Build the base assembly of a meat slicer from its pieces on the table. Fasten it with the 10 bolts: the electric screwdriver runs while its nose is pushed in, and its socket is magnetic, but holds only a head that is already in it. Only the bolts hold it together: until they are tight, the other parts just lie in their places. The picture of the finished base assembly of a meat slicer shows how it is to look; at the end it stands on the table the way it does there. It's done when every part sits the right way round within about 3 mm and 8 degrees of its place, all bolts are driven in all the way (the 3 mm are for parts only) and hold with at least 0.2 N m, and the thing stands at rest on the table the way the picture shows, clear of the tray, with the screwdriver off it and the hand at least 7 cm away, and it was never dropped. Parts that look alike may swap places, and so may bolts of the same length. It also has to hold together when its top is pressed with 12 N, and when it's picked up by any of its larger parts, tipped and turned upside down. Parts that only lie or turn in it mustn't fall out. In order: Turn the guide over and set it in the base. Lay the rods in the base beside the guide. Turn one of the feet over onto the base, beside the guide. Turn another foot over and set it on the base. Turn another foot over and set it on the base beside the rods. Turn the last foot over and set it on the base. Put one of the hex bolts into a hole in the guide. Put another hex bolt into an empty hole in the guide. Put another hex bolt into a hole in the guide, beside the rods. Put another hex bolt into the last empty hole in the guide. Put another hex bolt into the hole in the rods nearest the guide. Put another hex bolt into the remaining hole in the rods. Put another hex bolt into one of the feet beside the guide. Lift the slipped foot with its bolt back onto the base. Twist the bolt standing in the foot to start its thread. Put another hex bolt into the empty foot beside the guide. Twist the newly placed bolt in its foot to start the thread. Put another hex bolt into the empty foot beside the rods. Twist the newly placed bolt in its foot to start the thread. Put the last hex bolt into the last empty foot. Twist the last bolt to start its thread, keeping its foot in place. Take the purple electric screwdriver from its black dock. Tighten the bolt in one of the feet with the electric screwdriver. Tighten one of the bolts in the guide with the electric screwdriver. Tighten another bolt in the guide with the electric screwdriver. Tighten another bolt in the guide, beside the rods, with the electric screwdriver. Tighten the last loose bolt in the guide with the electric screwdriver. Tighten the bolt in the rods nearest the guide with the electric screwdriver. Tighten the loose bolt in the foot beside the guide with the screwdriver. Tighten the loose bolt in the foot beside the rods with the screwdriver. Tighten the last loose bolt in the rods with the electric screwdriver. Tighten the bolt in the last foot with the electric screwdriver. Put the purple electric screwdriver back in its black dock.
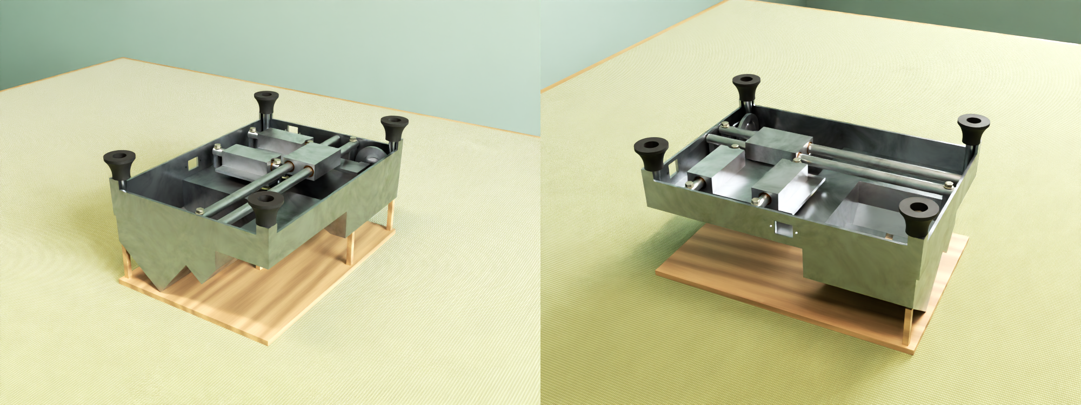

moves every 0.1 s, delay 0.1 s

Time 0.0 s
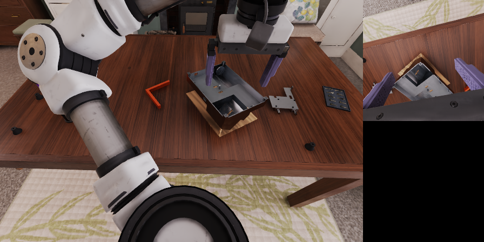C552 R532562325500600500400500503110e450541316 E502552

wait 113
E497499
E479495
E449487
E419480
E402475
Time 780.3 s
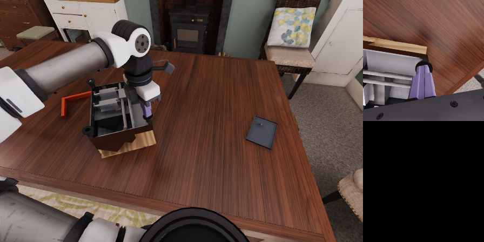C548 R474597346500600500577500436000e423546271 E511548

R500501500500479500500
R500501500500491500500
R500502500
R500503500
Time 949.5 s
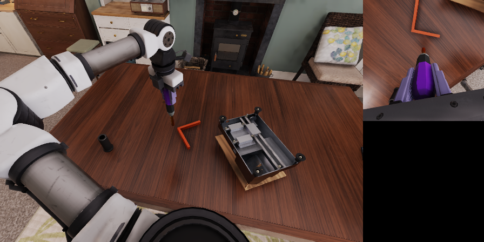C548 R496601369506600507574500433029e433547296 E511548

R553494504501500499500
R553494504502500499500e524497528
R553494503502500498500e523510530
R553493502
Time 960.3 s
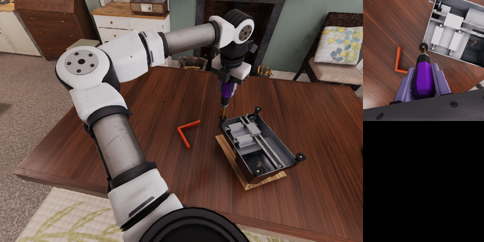C548 R542598374511599511575500433029e459546320 E511548

R501503501
hold
R500501500
R501502502
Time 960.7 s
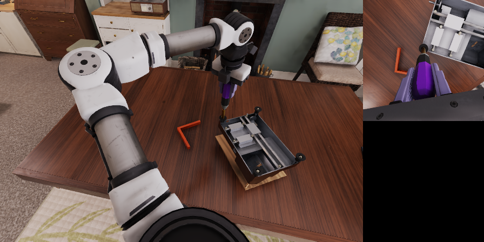C548 R543598375511599512575500433029e459547321 E511548

R502502503
R502502503
R502500502
R503500504499500501500
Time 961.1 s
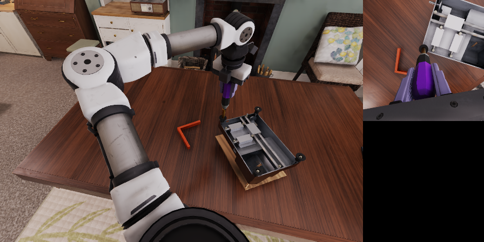C548 R543599375510599511575500433029e460547322 E511548

R505501506497500503500
R506501507496500504500
R506501507495500505500
R505501507495500504500
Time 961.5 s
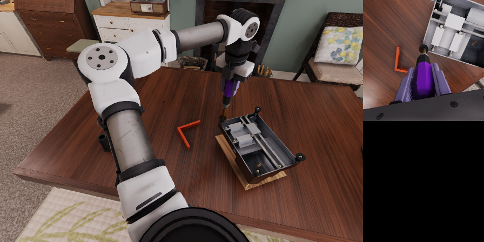C548 R545598378504600504575499433029e468546326 E511548

R505501505496500504500
R503500503498500503500
hold
hold
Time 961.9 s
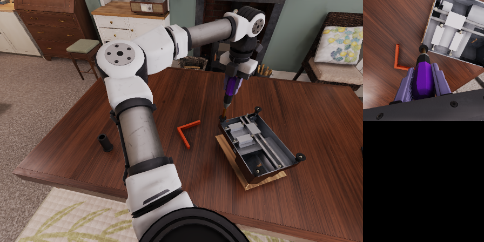C548 R547599379500600500575500433029e472546328 E511548

hold
hold
hold
hold
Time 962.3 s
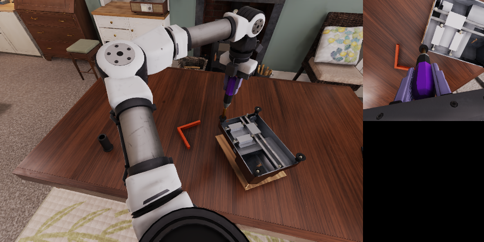C548 R547599379500600500575500433029e472546327 E511548

hold
hold
hold
R500499500
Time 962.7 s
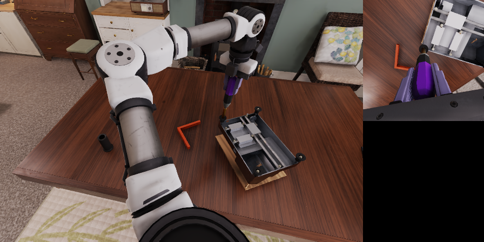C548 R547599379500600500575500433029e472546327 E511548

hold
R500500500
R500501501
R500502501
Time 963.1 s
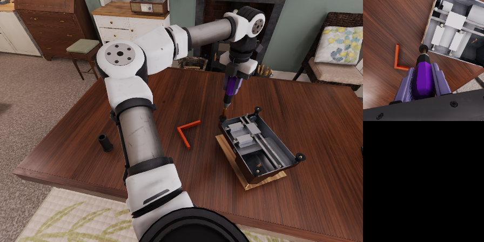C548 R547599380500600500575500433029e472546328 E511548

R500503500
R500504500
R500504500
R500504501
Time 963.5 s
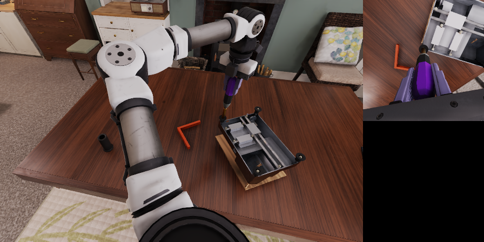C548 R547599379500600500575500433029e472546328 E511548

R500505500
hold
hold
hold
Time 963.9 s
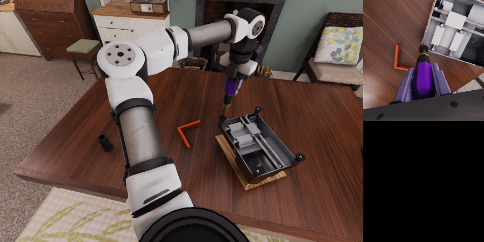C548 R547600379500600500575500433029e472547328 E511548

R500504501
hold
R500505500
hold
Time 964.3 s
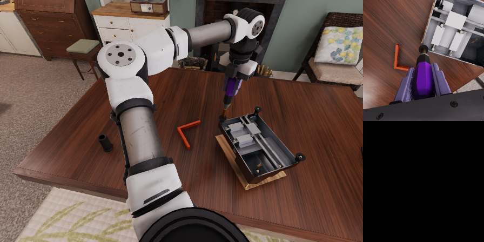C548 R547600379500600500575500433029e472547328 E511548

hold
hold
R499504501
hold
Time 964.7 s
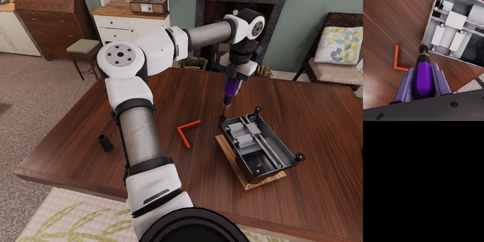C548 R547600379500600500575500433029e472547328 E511548

hold
R500504501
hold
R500505501
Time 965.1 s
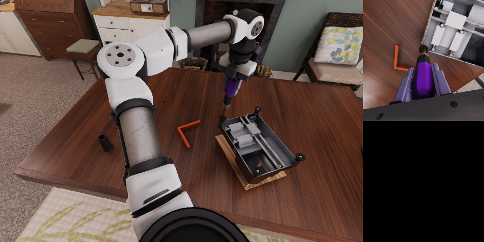C548 R547600380500600500575500433029e472547328 E511548

hold
hold
hold
R500504500
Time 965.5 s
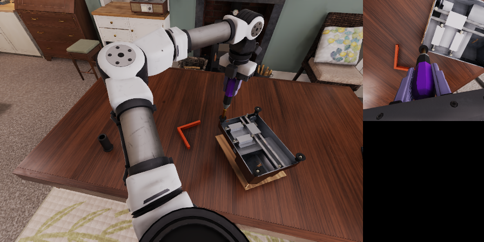C548 R547601380500600500575500433029e472547328 E511548

R500505500
hold
hold
hold
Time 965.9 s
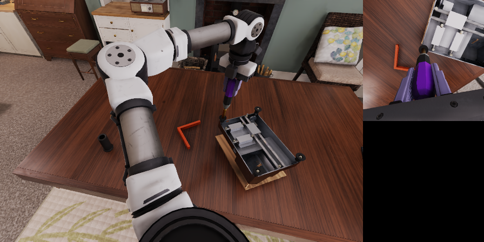C548 R547601379500600500575500433029e472547328 E511548

R500505501
hold
hold
hold
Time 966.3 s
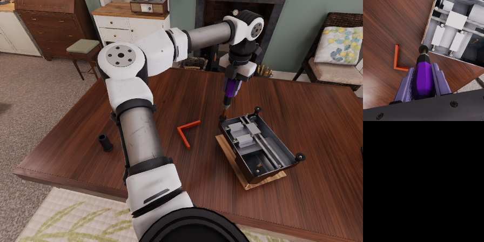C548 R547601380500600500575500433029e472547328 E511548

hold
hold
R499505500
hold
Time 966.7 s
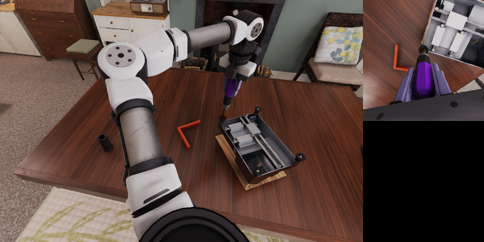C548 R547601379500600500575500434029e472547328 E511548

hold
hold
hold
hold
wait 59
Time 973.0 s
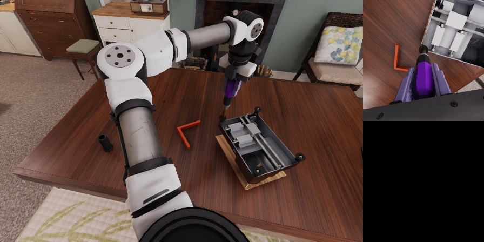C548 R547601379501600500575500433029e472547328 E511548

hold
hold
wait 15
R500503501
R500501501
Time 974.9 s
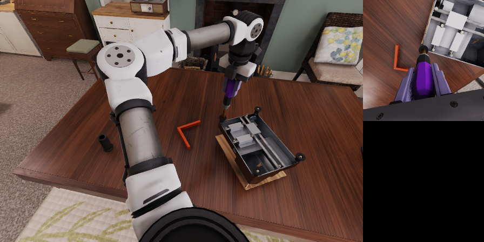C548 R547601380500600500575500433029e472547328 E511548

R500497500
R499493500
R499487499
R499480497
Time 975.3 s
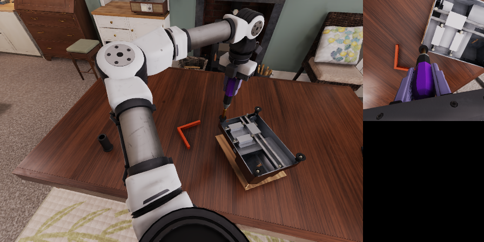C548 R547597379500600500575500433029e472546327 E511548

R500479489503500498500
R500481482504500496500e482498492
R498490477505500495500e475512493
R497503475506500494500
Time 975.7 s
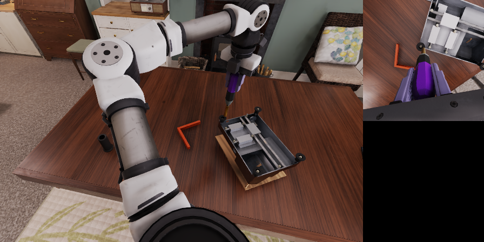C548 R546592373505600506575500433029e466546324 E511548

R498518480505500495500
R500527486503500497500
R501526492
R501517497
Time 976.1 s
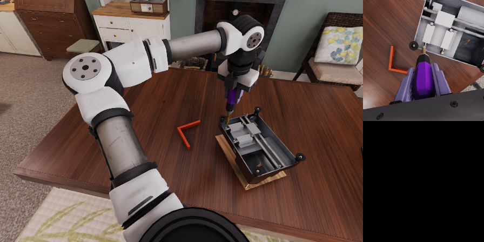C548 R546601366510599511575500433029e458551322 E511548

R501508499500501499500
hold
hold
hold
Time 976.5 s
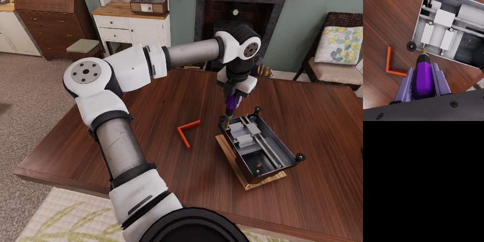C548 R546603366511599511574499433029e458552322 E511548

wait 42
R499501500
R499504501
R500505502
R500504502
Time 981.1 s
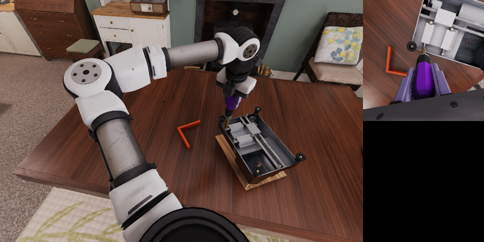C548 R546605367511599511574499433029e458553322 E511548

R500502501
R500502501
R501501501
R502501501
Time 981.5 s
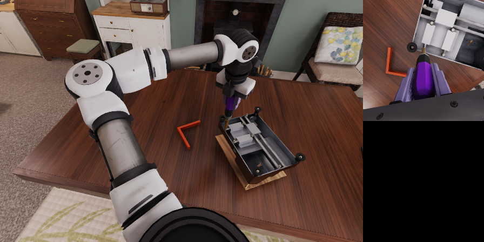C548 R546606367511599511574499433029e458553323 E511548

R503502502
R502502503
R502501503500499501500
R503501504499499502500
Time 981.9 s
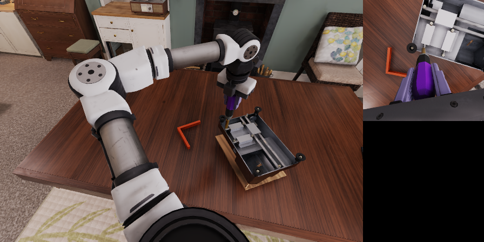C548 R547606368510599510574499433029e460553324 E511548

R504501505498500503500
R504501505498500503500
R503501505498500502500
R503501504498500502500
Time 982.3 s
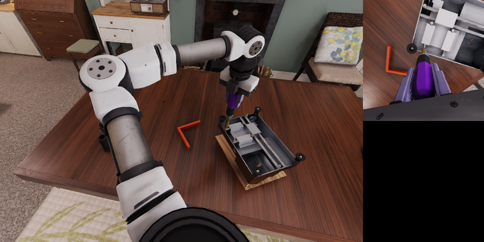C548 R549606369506600505574499433029e464552326 E511548

R503501504497500503500
R504502504497500503500
R504502503497500503500
R503502502498500503500
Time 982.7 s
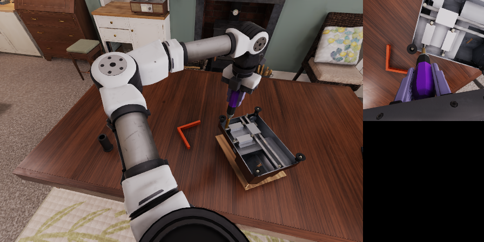C548 R550606371501600501574500433029e469552328 E511548

R501503501
R500504500
R499504500
R500505501
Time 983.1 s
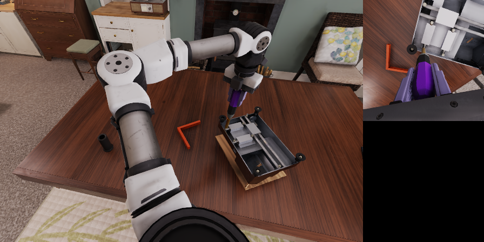C548 R551606371500600500574500433029e470552329 E511548

R500505501
R500505501
R500506501
hold
